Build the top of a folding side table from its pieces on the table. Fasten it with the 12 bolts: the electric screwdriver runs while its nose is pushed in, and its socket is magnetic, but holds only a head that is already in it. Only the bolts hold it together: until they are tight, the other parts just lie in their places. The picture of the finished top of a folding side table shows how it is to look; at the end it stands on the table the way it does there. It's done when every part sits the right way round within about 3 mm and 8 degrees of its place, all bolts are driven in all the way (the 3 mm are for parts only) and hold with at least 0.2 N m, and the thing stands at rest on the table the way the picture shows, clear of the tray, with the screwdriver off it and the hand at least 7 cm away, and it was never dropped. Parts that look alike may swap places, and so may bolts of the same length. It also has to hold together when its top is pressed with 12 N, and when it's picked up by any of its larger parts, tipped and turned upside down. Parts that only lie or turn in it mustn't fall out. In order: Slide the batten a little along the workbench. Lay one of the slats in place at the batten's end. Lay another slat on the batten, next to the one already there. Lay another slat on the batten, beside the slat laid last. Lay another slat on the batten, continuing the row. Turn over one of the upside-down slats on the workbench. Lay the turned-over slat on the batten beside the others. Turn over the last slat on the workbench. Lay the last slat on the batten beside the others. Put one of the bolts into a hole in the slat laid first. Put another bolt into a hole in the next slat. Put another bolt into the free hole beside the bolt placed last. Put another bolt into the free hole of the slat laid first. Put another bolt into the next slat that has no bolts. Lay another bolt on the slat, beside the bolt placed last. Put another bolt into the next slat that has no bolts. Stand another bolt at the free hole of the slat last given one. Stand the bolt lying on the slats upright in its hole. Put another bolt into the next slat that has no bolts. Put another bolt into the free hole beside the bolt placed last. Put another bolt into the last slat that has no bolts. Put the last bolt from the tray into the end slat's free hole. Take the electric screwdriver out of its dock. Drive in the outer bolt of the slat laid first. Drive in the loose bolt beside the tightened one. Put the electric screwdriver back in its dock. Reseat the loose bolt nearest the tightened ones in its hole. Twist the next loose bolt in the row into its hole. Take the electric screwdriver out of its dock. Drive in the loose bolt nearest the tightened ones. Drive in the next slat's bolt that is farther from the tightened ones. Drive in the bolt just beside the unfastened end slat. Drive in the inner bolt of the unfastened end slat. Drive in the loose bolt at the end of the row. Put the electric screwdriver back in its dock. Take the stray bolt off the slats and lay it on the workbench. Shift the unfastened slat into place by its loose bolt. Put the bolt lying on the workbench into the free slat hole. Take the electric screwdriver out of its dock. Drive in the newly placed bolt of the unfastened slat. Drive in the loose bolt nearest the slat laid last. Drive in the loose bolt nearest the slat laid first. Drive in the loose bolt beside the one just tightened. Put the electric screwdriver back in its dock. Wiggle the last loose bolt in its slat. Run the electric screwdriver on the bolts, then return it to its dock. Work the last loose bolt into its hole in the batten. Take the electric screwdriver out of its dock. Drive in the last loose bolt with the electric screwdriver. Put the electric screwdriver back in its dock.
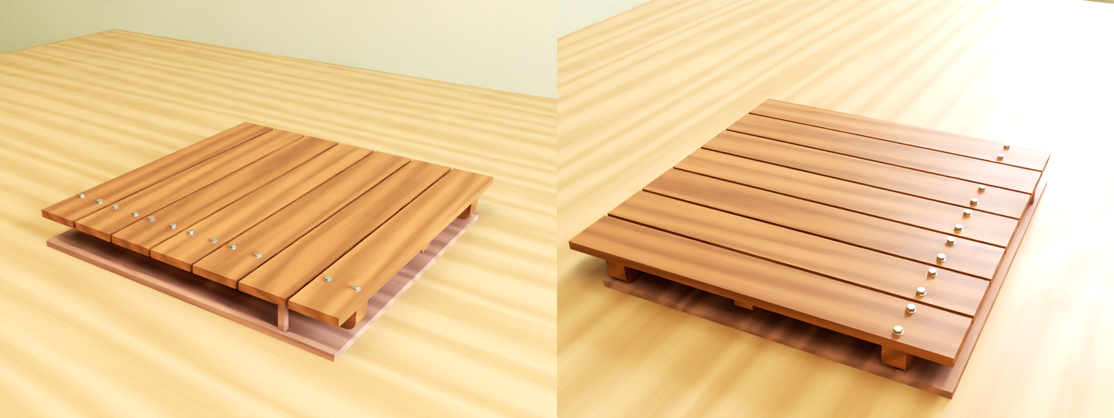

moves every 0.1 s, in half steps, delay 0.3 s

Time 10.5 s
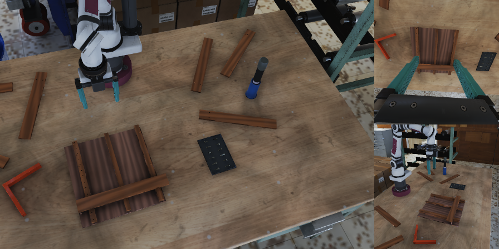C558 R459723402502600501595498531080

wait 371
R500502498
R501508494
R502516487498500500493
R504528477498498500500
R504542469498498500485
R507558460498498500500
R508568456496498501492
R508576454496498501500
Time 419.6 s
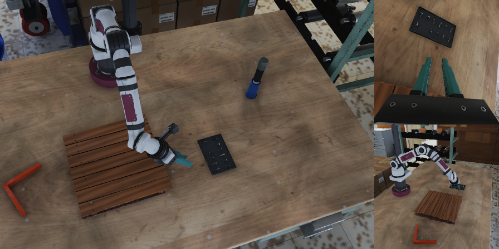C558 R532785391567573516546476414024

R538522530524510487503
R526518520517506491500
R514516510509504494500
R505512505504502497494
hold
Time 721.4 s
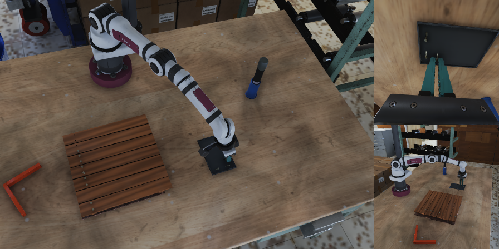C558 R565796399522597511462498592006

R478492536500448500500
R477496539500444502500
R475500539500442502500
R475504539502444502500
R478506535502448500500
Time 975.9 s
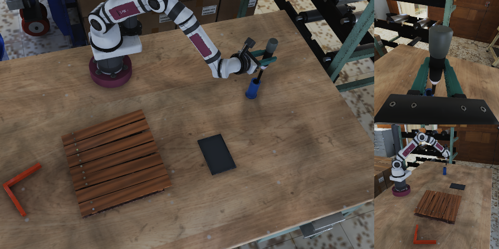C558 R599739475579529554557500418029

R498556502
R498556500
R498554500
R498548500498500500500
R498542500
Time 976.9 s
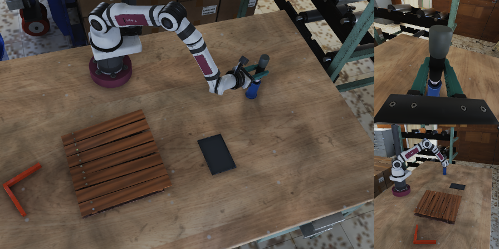C558 R599764477578529556558500419029

R498504500
hold
hold
R500500500
hold
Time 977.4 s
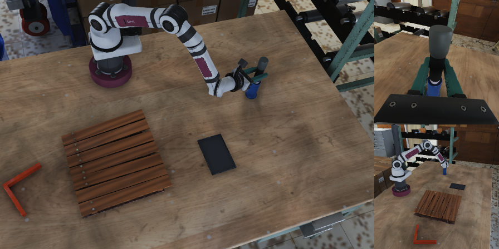C558 R599766477578529556558500419029

hold
R500500500500500500523
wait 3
R498500498
R493498495
R488496492
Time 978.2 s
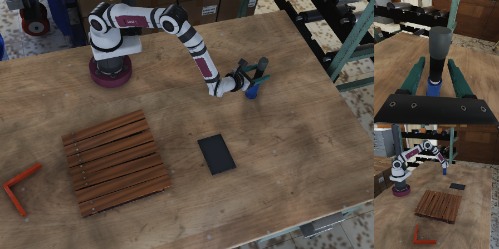C558 R599766477578529556558500419052

R481492487
R474488480500500500504
R467486475
R462482472500500500510
R460474469
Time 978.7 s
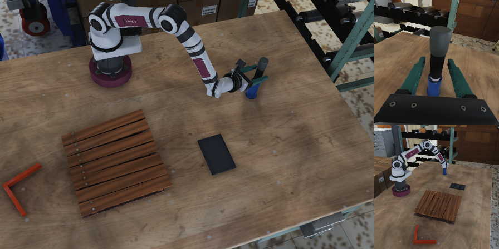C558 R596765475578529555558500419052

R457468467500500500510
R460464469
R465464474502498500507
R470464479
R475472484
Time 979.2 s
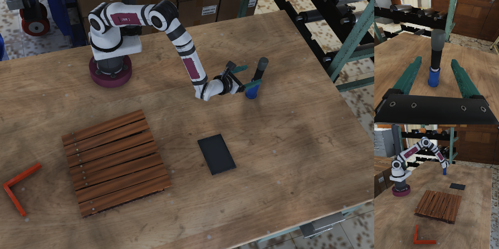C558 R585758467579529555557499418072

R482480489
R490488492
hold
hold
hold
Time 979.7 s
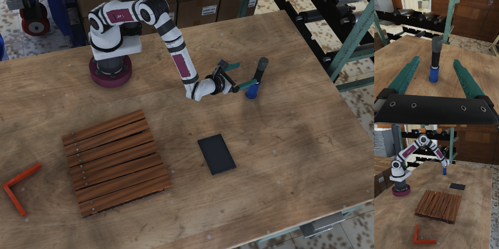C558 R578751462578529555558500418079

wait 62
R498500498500500502500
R492504491501502506500
R486506478502502510494
R479510463504504513500
R469516451506506519490
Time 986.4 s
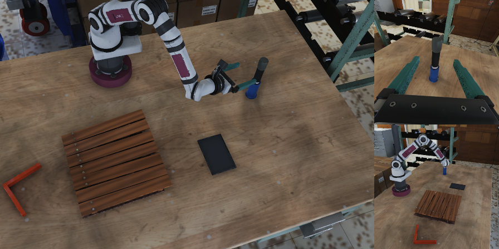C558 R578751461578529556558501418079

R456522435507510527500
R446526424508512533493
R439528420506516535500
R436530418506518535493
R435530420506520535500
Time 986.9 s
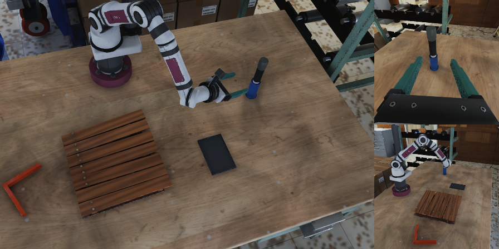C558 R569755448575540553551515416060

R431530423504520536493
R427526424504522534500
R425526424504524534494
R423526424504524532500
R420526429502524532494
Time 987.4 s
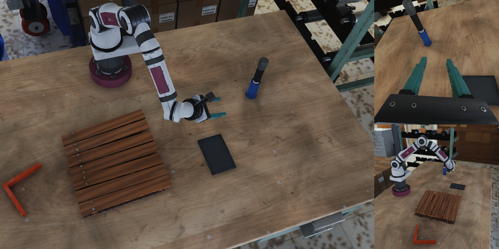C558 R551762426567560544528534410045

R418524431502526532500
R417522432501528530494
R413520434501528530500
R411520437501530530496
R408520439501530528500
